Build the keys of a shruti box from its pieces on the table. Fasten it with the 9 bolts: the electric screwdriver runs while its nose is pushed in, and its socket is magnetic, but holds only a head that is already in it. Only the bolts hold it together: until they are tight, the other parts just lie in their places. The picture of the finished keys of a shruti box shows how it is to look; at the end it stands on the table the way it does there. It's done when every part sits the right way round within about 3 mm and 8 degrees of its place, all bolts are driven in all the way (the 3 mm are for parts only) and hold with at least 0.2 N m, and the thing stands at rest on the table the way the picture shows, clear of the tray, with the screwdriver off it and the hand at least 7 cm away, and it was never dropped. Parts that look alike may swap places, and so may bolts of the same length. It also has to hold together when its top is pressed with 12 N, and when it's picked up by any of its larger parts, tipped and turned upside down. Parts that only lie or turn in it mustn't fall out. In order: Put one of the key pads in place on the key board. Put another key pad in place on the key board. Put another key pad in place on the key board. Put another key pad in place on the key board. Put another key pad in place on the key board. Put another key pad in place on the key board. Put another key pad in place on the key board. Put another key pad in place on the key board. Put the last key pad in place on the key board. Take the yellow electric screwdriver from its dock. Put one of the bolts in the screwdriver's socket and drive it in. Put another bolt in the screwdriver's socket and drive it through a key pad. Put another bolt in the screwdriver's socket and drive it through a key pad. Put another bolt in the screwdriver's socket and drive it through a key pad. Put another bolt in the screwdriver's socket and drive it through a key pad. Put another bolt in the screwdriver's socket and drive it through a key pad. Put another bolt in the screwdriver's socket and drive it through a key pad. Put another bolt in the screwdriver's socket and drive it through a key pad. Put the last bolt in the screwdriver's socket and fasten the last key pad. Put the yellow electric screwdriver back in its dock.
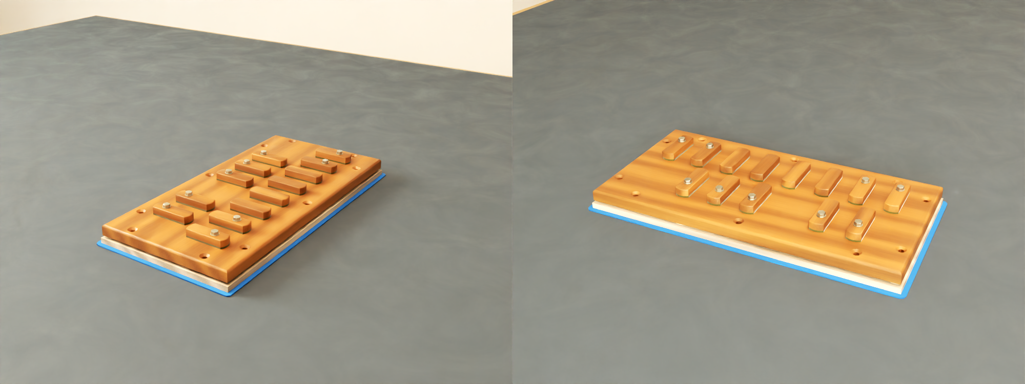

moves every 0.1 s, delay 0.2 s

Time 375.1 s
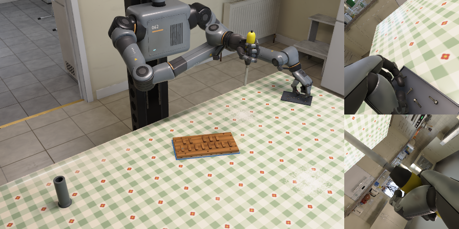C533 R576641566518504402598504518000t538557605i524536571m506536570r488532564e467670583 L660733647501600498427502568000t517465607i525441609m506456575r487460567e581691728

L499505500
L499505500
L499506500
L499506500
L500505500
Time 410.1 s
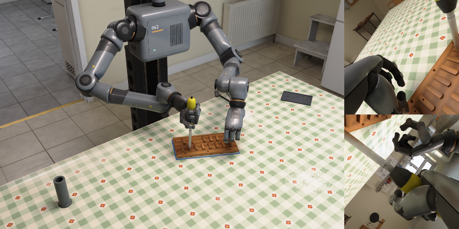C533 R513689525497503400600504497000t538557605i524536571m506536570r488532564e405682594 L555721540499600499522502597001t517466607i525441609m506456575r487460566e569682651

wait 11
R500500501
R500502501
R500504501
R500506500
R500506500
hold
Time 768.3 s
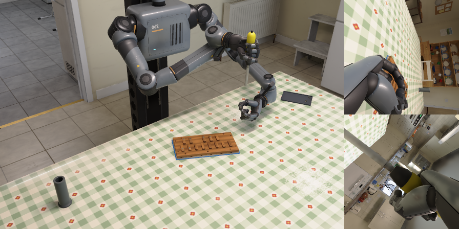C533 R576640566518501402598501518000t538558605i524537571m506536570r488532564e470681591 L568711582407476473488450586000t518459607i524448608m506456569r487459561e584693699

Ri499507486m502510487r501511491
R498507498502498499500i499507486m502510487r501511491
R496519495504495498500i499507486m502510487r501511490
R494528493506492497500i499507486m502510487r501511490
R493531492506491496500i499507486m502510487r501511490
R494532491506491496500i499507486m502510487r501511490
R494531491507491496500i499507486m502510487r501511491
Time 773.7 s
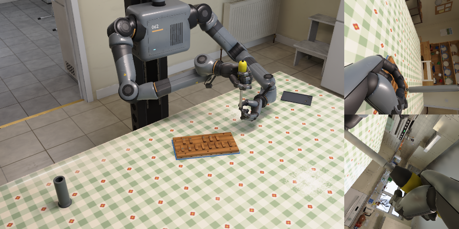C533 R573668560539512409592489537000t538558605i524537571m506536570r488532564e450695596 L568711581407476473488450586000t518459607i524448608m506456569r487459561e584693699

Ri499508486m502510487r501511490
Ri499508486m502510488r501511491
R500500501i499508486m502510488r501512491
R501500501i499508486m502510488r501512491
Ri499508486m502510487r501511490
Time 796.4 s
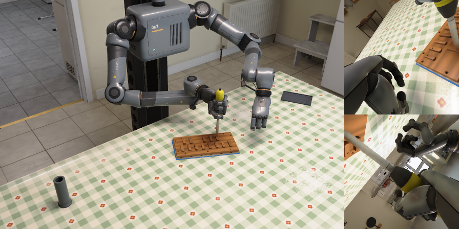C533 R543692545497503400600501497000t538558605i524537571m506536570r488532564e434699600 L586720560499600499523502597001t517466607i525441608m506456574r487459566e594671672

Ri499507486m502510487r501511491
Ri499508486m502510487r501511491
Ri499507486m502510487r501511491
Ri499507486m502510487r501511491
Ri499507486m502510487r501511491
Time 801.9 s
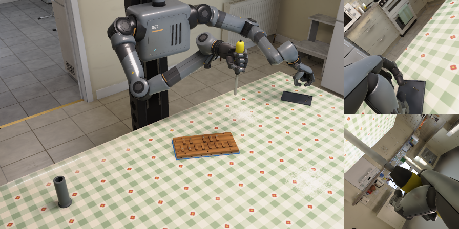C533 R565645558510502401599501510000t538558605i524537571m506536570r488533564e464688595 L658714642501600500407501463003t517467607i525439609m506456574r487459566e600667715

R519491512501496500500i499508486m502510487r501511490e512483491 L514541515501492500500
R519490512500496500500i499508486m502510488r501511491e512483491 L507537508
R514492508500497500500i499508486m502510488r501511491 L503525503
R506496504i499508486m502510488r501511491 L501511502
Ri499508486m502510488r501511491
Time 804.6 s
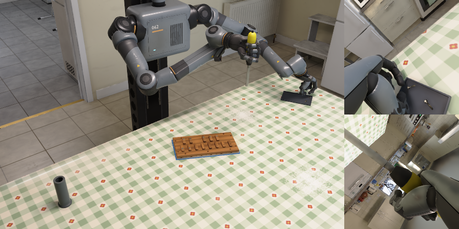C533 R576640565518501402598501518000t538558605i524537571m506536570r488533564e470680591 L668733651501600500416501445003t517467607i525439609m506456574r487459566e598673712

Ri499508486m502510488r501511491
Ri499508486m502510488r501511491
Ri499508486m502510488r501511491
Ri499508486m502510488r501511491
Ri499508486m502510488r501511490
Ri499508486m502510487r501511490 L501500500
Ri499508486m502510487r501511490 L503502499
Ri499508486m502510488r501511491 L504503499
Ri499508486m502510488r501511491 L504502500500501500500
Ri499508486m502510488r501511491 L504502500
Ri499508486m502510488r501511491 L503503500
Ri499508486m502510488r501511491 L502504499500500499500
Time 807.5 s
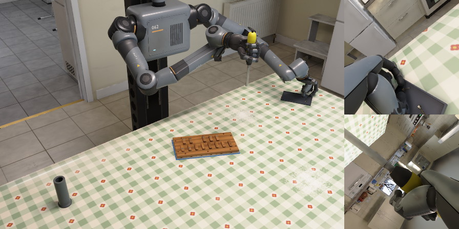C533 R576640565518501402598501518000t538558605i524537571m506536570r488533564e470680591 L669736649501600500424501435003t517468607i525439609m506456574r487459566e597677704

Ri499508486m502510488r501511490 L495500496500481500500
Ri499508486m502510488r501511490 L496500495500481500500
Ri499508487m502510488r501511491 L497499495500481500500
Ri499508487m502510488r501511491 L498499496500488500500
Ri499508486m502510488r501511491
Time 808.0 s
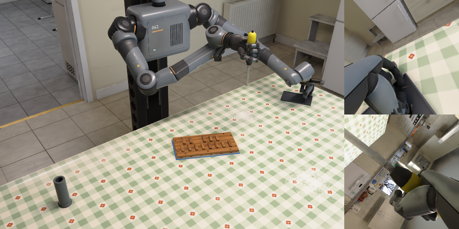C533 R576640565518501402598501518000t538558605i524537571m506536570r488532563e470680591 L667737646501600500453501412003t517468607i525439609m506456574r487459566e596678690

Ri499508486m502510488r501511491 L499497501
Ri499508486m502510487r501511490 L500493501500500500500
Ri499508486m502510487r501511490 L500490501
Ri499508486m502510487r501511490 L499489500
Ri499508486m502510488r501511491 L499492500
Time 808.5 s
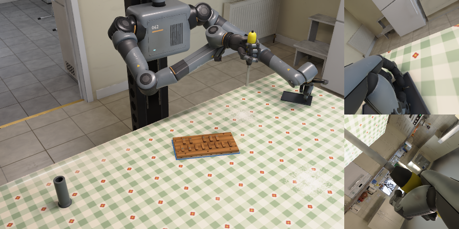C533 R576640565518501402598501518000t538558605i524537571m506536570r488533564e470680591 L666735646501600500459501409003t517468607i525439609m506456574r487459566e596677689

Ri499508486m502510488r501511491
Ri499508486m502510488r501511491
Ri499508486m502510488r501511491
Ri499508486m502510488r501511491
Ri499508486m502510488r501511490
Ri499508486m502510487r501511490
Ri499508486m502510487r501511490
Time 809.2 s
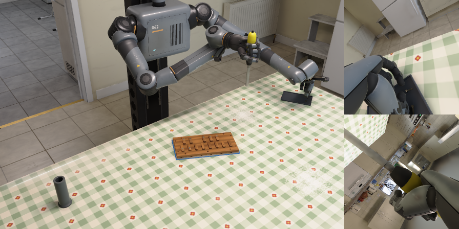C533 R576640565518501402598501518000t538558605i524537571m506536570r488533564e470680591 L666732645501600500459501409003t517468607i525439609m506456574r487459566e596677690

Ri499508486m502510488r501511491
Ri499508486m502510488r501511491
Ri499508486m502510488r501511491
Ri499508486m502510488r501511490
Ri499508486m502510487r501511490
Ri499508486m502510487r501511490
Ri499508486m502510488r501511491
Ri499508486m502510488r501511491
Ri499508486m502510488r501511491
Ri499508486m502510488r501511491
Ri499508486m502510488r501511490
Ri499508486m502510487r501511490
Ri499508486m502510487r501511490
Ri499508486m502510488r501511491
Ri499508486m502510488r501511491
Ri499508486m502510488r501511491
Ri499508486m502510488r501511491
Ri499508486m502510488r501511490
Ri499508486m502510487r501511490
Ri499508486m502510487r501511490
Ri499508486m502510488r501511491
Ri499508486m502510488r501511491
Ri499508486m502510488r501511491
Ri499508486m502510488r501511491
Ri499508486m502510488r501511490
Ri499508486m502510487r501511490
Ri499508486m502510487r501511490
Ri499508486m502510488r501511491
Ri499508486m502510488r501511491
Ri499508486m502510488r501511491
Ri499508486m502510488r501511491
Ri499508486m502510487r501511490
Ri499508486m502510487r501511490
Ri499508486m502510487r501511490
Ri499508486m502510488r501511491
Ri499508486m502510488r501511491
Ri499508486m502510488r501511491
Ri499508486m502510488r501511491 L501495500500501500500
Ri499508486m502510488r501511490 L504483499500505500500
Ri499508486m502510488r501511490 L509474497500511500500i500501500e508487510
Ri499507486m502510487r501511490 L518474493500521500500
Ri499508486m502510488r501511491 L525478491500529500500
Ri499508486m502510488r501511491 L526482490500532500500
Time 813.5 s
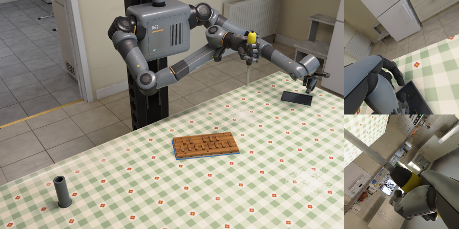C533 R576640565518501402598501518000t538558605i524537571m506536570r488532563e470680591 L671724644501600500444501417003t517468607i525440609m506456574r487459566e599672693

Ri499508486m502510488r501511491 L525484490500532500500i500501499
Ri499507486m502510487r501511491 L525485490499532500500t500499501i500501500
Ri499507486m502510487r501511490 L525485490499532499500t500500501
Ri499507486m502510487r501511490 L523487491499531499500t501497499i500503499m500500499
Ri499508486m502510488r501511490 L519490493499532500500t500499500i500501500m500500501
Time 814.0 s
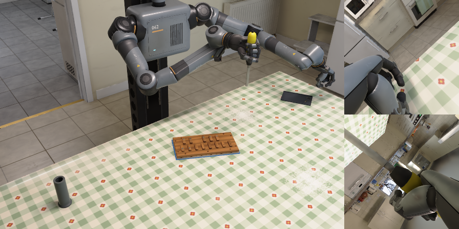C533 R576640565518501402598501518000t538558605i524537571m506536570r488533564e470680591 L685715640501600500407501463002t517467608i525441609m506456574r487459566e602666698

Ri499508486m502510488r501511491 L514493495499532500500i500499500
Ri499508486m502510488r501511491 L509495497499532499500i500499501m500500501e503491517
Ri499508486m502510488r501511491 L505498499499532499500
Ri499507486m502510488r501511491 L500501501499532500500
Ri499507486m502510488r501511491 L496503502499531500500
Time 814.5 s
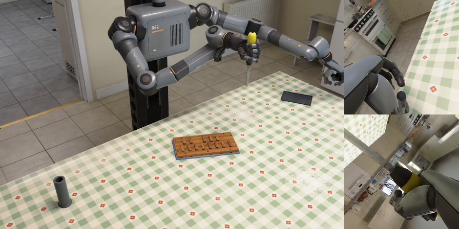C533 R576640565518501402598501518000t538558605i524537571m506536570r488533564e470680591 L693712637501600500402501521001t517466608i525441609m506456575r487459566e603661704

Ri499507486m502510487r501511490 L492505503499531500500
Ri499508486m502510487r501511490 L488508506499532500500
Ri499508486m502510487r501511490 L484510508499532500500
Ri499508486m502510488r501511491 L480512509500532500500
Ri499507486m502510488r501511491 L477514510500532501500
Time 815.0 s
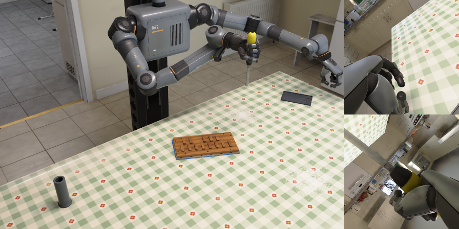C533 R576640565518501402598501518000t538558605i524537571m506536570r488532563e470680591 L689715640501600499431502572001t517466608i525441609m506456575r487459566e603660713

Ri499507486m502510488r501511491 L477516510500532501500
Ri499507486m502510488r501511491 L478517511500531501500
Ri499508486m502510488r501511491 L477519510500531501500
Ri499508486m502510488r501511490 L480522509500528501500
Ri499507486m502510488r501511490 L486526506500518501500
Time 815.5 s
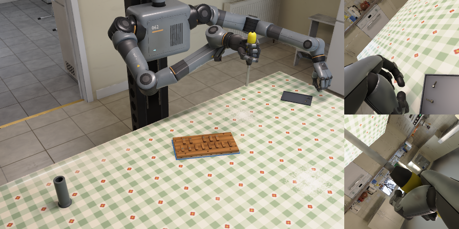C533 R576640565518501402598501518000t538558605i524537571m506536570r488533564e470680591 L678724644501600499482502598001t517466608i525441609m506456575r487459566e601663716

Ri499507486m502510487r501511490 L492524502500507501500
Ri499507486m502510488r501511491 L497514501500502501500
Ri499508486m502510488r501511491
Ri499508486m502510488r501511491 L499499500
Ri499507486m502510487r501511490
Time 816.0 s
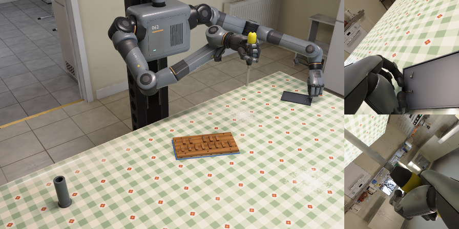C533 R576640565518501402598501518000t538558605i524537571m506536570r488533564e470680591 L675733645499600498499502600001t517466608i525441609m506456575r487459566e601667712

Ri499507486m502510487r501511490
Ri499507486m502510487r501511490
Ri499508486m502510488r501511491
Ri499508486m502510488r501511491
Ri499508486m502510488r501511491
Ri499507486m502510488r501511491
Ri499507486m502510488r501511491
Ri499507486m502510488r501511491
Ri499508486m502510488r501511490
Ri499508486m502510487r501511490
Ri499507486m502510487r501511490
Ri499507486m502510488r501511491
Ri499507486m502510488r501511491
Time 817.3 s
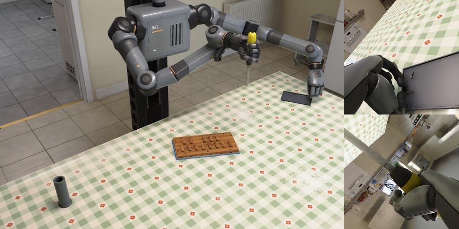C533 R576640565518501402598501518000t538558605i524537571m506536570r488532563e470680591 L675733645499600498499502600001t517466608i525441609m506456575r487459566e601667712

Ri499508486m502510488r501511491
Ri499508486m502510488r501511491
Ri499507486m502510488r501511491
Ri499507486m502510488r501511490
Ri499507486m502510487r501511490
Ri499507486m502510487r501511490
Ri499508486m502510488r501511491
Ri499508486m502510488r501511491
Ri499508486m502510488r501511491
Ri499507486m502510488r501511491
Ri499507486m502510488r501511491
Ri499507486m502510488r501511490
Ri499507486m502510487r501511490
Ri499508486m502510487r501511490
Ri499508486m502510488r501511491
Ri499508486m502510488r501511491
Ri499507486m502510488r501511491
Ri499507486m502510488r501511491
Ri499507486m502510488r501511491
Ri499508486m502510488r501511490
Ri499507486m502510487r501511490
Ri499507486m502510487r501511490
Ri499507486m502510488r501511491
Ri499508486m502510488r501511491
Ri499508486m502510488r501511491 L500501500
Ri499507486m502510488r501511491 L499503500
Ri499507486m502510488r501511491 L499505499
Ri499507486m502510488r501511490 L499505499
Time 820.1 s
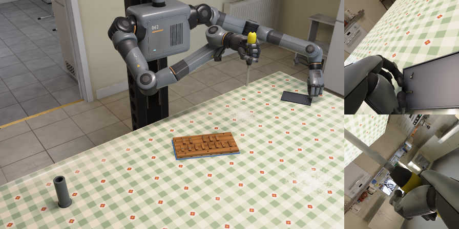C533 R576640565518501402598501518000t538558605i524537571m506536570r488533564e470680591 L675733645499600498499502600001t517466608i525441609m506456575r487459566e601667712

Ri499507486m502510487r501511490 L499505499
Ri499507486m502510487r501511490 L499505500
Ri499508486m502510488r501511491 L499505500
Ri499508486m502510488r501511491 L500505500
Ri499508486m502510488r501511491 L500505501
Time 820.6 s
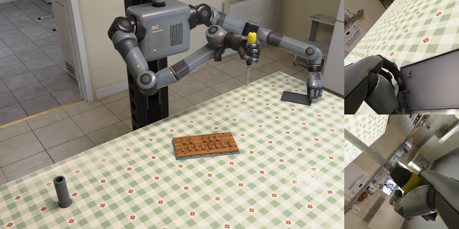C533 R576640565518501402598501518000t538558605i524537571m506536570r488532563e470680591 L674736645499600498499502600001t517466608i525441609m506456575r487459566e600668711

Ri499507486m502510488r501511491 L500505501
Ri499507486m502510488r501511491 L500499501
Ri499507486m502510488r501511491
Ri499507486m502510488r501511490 L500500500
Ri499507486m502510487r501511490
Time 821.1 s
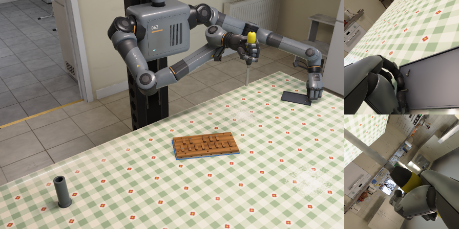C533 R576640565518501402598501518000t538558605i524537571m506536570r488533564e470680591 L674737645499600498499502600001t517466608i525442609m506456575r487459566e600669710

Ri499507486m502510487r501511490
Ri499508486m502510488r501511491 Lt500499500
Ri499508486m502510488r501511491
Ri499508486m502510488r501511491
Ri499507486m502510488r501511491
Ri499507486m502510488r501511491
Ri499507486m502510488r501511490
Ri499507486m502510487r501511490 Li500500499
Ri499508486m502510487r501511490
Ri499508486m502510488r501511491 Lt500501500
Ri499508486m502510488r501511491
Ri499507486m502510488r501511491
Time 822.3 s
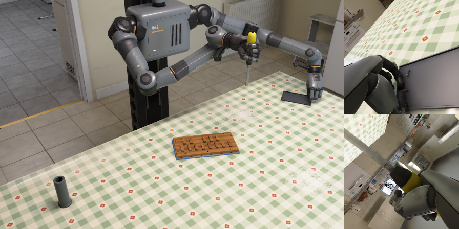C533 R576640565518501402598501518000t538558605i524537571m506536570r488533564e470680591 L674737645499600498499502600000t517466607i525442608m506456575r487459566e600669710

Ri499507486m502510488r501511491 L500499501i500500501
Ri499507486m502510488r501511491 L500500501
Ri499508486m502510488r501511490 L500502500
Ri499507486m502510487r501511490 L500503500
Ri499507486m502510487r501511490
Ri499507486m502510488r501511491
Ri499508486m502510488r501511491 Lt500499500i500501500
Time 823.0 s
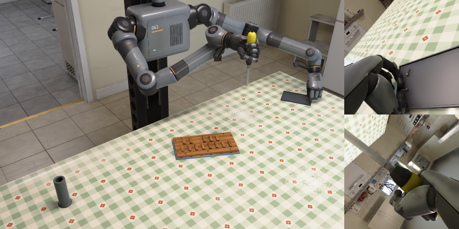C533 R576640565518501402598501518000t538558605i524537571m506536570r488533564e470680591 L674737645499600498499502600000t517466607i525442609m506456575r487459566e600669710

Ri499508486m502510488r501511491 Li500502499
Ri499507486m502510488r501511491 Lt501495499i500504498m500500497r500500498
Ri499507486m502510488r501511491 Lt501493497i500507496r500500497
Ri499507486m502510488r501511491 Li500506497m500500497
Ri499508486m502510487r501511490 Lt501495498m500500497r500500497
Ri499508486m502510487r501511490 Lm500500497r500500497
Ri499507486m502510488r501511490 Lt501495498i500503499m500500497
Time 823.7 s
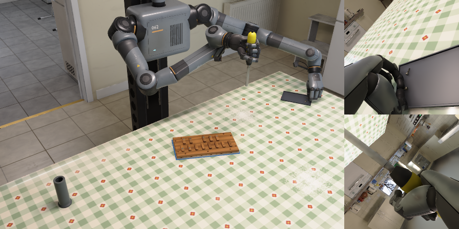C533 R576640565518501402598501518000t538558605i524537571m506536570r488533564e470680591 L675737645499600498499502600000t518462606i525448606m506456572r487459563e600669710

Ri499507486m502510488r501511491 Li500503500m500500497r500500497
Ri499507486m502510488r501511491 Lt501495498m500500497
Ri499508486m502510488r501511491 Lm500500497r500499497
Ri499508486m502510488r501511491 L500500500t501494498i500503500m500500497
Ri499507486m502510488r501511491 L500499499m500500497r500499498
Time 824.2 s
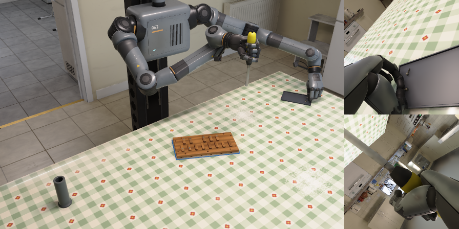C533 R576640565518501402598501518000t538558605i524537571m506536570r488533564e470680591 L675737645499600498499502600000t518461606i524449606m506456567r487459559e600669710

Ri499507486m502510488r501511490 L500496499m500499498r500499499
Ri499507486m502510487r501511490 L499494500t501493497i500504498m500499498r500499499
Ri499508486m502510487r501511490 L499491501i500505498r500499499
Ri499508486m502510488r501511491 L499490500
Ri499508486m502510488r501511491 L499501500
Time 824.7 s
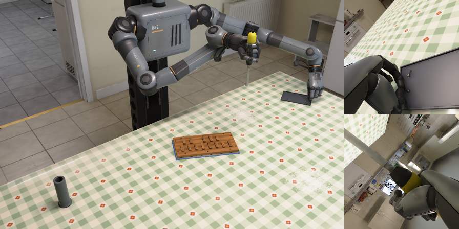C533 R576640565518501402598501518000t538558605i524537571m506536570r488532563e470680591 L675735645499600498499502600000t517459606i524449607m506455563r486457557e600668711

Ri499507486m502510488r501511491 Lt501494498
Ri499507486m502510488r501511491
Ri499507486m502510488r501511491
Ri499508486m502510488r501511491 Li500506497
Ri499508486m502510487r501511490
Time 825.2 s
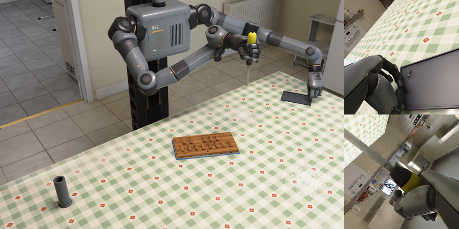C533 R576640565518501402598501518000t538558605i524537571m506536570r488533564e470680591 L674736645499600498499502600000t517459607i524449608m506455563r486457556e600668711

Ri499507486m502510487r501511490 L500498500
Ri499507486m502510487r501511490 L500490501t502494497
Ri499507486m502510488r501511491 L499483501
Ri499508486m502510488r501511491 L499487501
Ri499508486m502510488r501511491 L499495501
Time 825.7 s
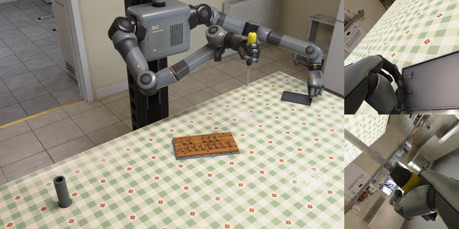C533 R576640565518501402598501518000t538558605i524537571m506536570r488532563e470680591 L674732645499600498499502600000t517459607i524449608m506455563r486457556e601667713

Ri499507486m502510488r501511491
Ri499507486m502510488r501511491
Ri499507486m502510488r501511491
Ri499508486m502510488r501511490
Ri499508486m502510488r501511490
Ri499507486m502510487r501511490
Ri499507486m502510488r501511491
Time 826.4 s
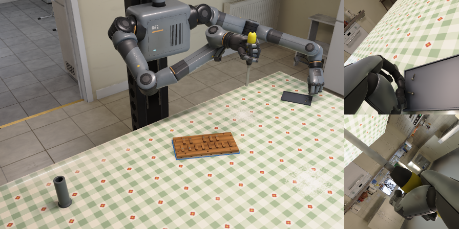C533 R576640565518501402598501518000t538558605i524537571m506536570r488532563e470680591 L674731645499600498499502600000t517459607i524449608m506455563r486457556e601666713

Ri499507486m502510488r501511491
Ri499508486m502510488r501511491
Ri499508486m502510487r501511491
Ri499507486m502510487r501511491
Ri499507486m502510487r501511490
Ri499507486m502510488r501511490
Ri499508486m502510488r501511490
Ri499508486m502510488r501511491
Ri499508486m502510488r501511491 Lt501498498i500502498m500501503r500501503
Ri499507486m502510488r501511491 Lt501504500i501495500m500500506r500503506
Ri499507486m502510488r501511491 Lt500508501i501491501m500502509r500501507
Ri499507486m502510488r501511491 Lt500508501m500500506r500501506
Ri499508486m502510487r501511491 Lm500500506r500500505
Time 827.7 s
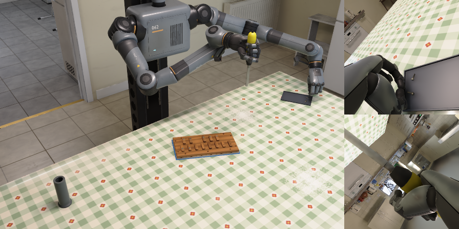C533 R576640565518501402598501518000t538558605i524537571m506536570r488533564e470680591 L674731645499600498499502600000t517462607i525445608m506456569r487460561e601666713

Ri499508486m502510487r501511490 Li500498500
Ri499507486m502510487r501511490 Li500499500m500500503
Ri499507486m502510488r501511490
Ri499507486m502510488r501511491
Ri499508486m502510488r501511491
Ri499508486m502510488r501511491
Ri499508486m502510488r501511491
Ri499507486m502510488r501511491
Ri499507486m502510488r501511491
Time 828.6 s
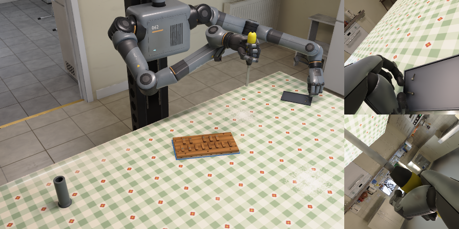C533 R576640565518501402598501518000t538558605i524537571m506536570r488533564e470680591 L674731645499600498499502600003t517468608i525440609m506456575r487460566e601666713

Ri499507486m502510487r501511490
Ri499508486m502510487r501511490
Ri499508486m502510488r501511490
Ri499508486m502510488r501511491
Ri499507486m502510488r501511491
Ri499507486m502510488r501511491
Ri499507486m502510488r501511491
Ri499508486m502510488r501511491
Ri499508486m502510488r501511491
Ri499507486m502510487r501511490
Ri499507486m502510487r501511490
Ri499507486m502510487r501511490
Ri499508486m502510488r501511491
Ri499508486m502510488r501511491
Ri499508486m502510488r501511491
Ri499507486m502510488r501511491
Ri499507486m502510488r501511491
Ri499507486m502510488r501511491
Ri499508486m502510488r501511490
Ri499508486m502510488r501511490
Ri499507486m502510488r501511490
Ri499507486m502510488r501511491
Ri499507486m502510488r501511491
Ri499508486m502510488r501511491
Ri499508486m502510487r501511491
Ri499507486m502510487r501511491
Ri499507486m502510487r501511491
Ri499507486m502510488r501511490
Ri499508486m502510488r501511490
Ri499508486m502510488r501511490
Ri499508486m502510488r501511491
Ri499507486m502510488r501511491
Ri499507486m502510488r501511491 L500498499t501498499i500501499
Ri499507486m502510487r501511491 L500495497500498500500t501495498i500504498m500500498r500500499
Ri499508486m502510487r501511491 L499499497t501492497i499507497m500500497r500500497
Ri499508486m502510488r501511491 L499507499t501489496i499509496
Ri499508486m502510488r501511490 L499510500500499500500t501491496i499508496m500500497r500500497
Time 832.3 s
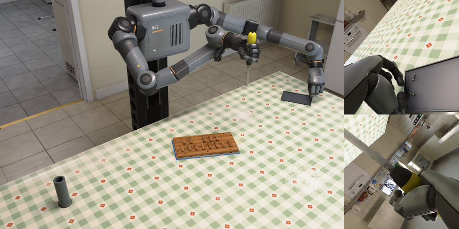C533 R576640565518501402598501518000t538558605i524537571m506536570r488533564e470680591 L674730644499600498497502600000t518465607i525442608m506456574r487460566e601666713

Ri499507486m502510488r501511490 Lt499505503i500495503m500500503r500500503
Ri499507486m502510487r501511490 Lm500500503
Ri499508486m502510488r501511491
Ri499508486m502510488r501511491 Lt500503501i500498501
Ri499508486m502510488r501511491
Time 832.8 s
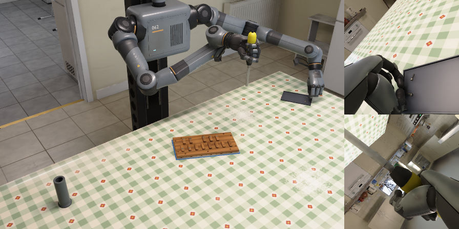C533 R576640565518501402598501518000t538558605i524537571m506536570r488532563e470680591 L674733644499600498496502600000t517464607i525443608m506456574r487460566e600667713

Ri499507486m502510487r501511491
Ri499507486m502510487r501511491 L499500500
Ri499507486m502510488r501511491
Ri499508486m502510488r501511491
Ri499508486m502510488r501511490
Ri499508486m502510487r501511490
Ri499507486m502510487r501511490
Ri499507486m502510488r501511491
Ri499508486m502510488r501511491
Ri499508486m502510488r501511491
Ri499508486m502510488r501511491
Ri499507486m502510488r501511491
Ri499507486m502510488r501511491
Ri499507486m502510487r501511490
Ri499508486m502510487r501511490
Ri499508486m502510488r501511490
Ri499508486m502510488r501511491
Ri499508486m502510488r501511491
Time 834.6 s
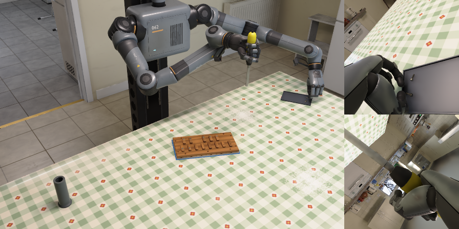C533 R576640565518501402598501518000t538558605i524537571m506536570r488532563e470680591 L674733644499600498496502600000t517465608i525442609m506456575r487459567e600667713

Ri499507486m502510488r501511491
Ri499507486m502510488r501511491
Ri499508486m502510488r501511491
Ri499508486m502510488r501511491
Ri499508486m502510488r501511490
Ri499507486m502510487r501511490
Ri499507486m502510487r501511490
Ri499508486m502510488r501511491
Ri499508486m502510488r501511491
Ri499508486m502510488r501511491
Ri499507486m502510488r501511491
Ri499507486m502510488r501511491
Ri499508486m502510488r501511491
Ri499508486m502510488r501511491
Ri499508486m502510487r501511490
Ri499507486m502510487r501511490
Ri499507486m502510487r501511490
Ri499508486m502510488r501511491
Ri499508486m502510488r501511491 L500500501
Ri499508486m502510488r501511491 L500502501
Ri499507486m502510488r501511491 L500504501
Ri499507486m502510488r501511491 L500505501
Ri499508486m502510488r501511491 L500505501
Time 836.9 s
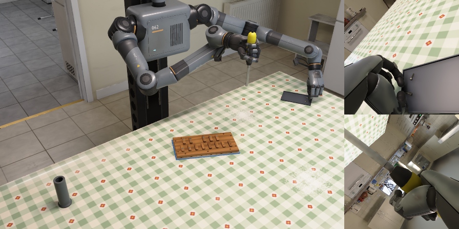C533 R576640565518501402598501518000t538558605i524537571m506536570r488533564e470680591 L674734644499600498496502600000t517465608i525442609m506456575r487459567e600668713

Ri499508486m502510488r501511491 L499505500
Ri499508486m502510488r501511490 L499505500
Ri499507486m502510487r501511490 L500505500
Ri499507486m502510487r501511490 L500505500
Ri499508486m502510488r501511491 L500505500
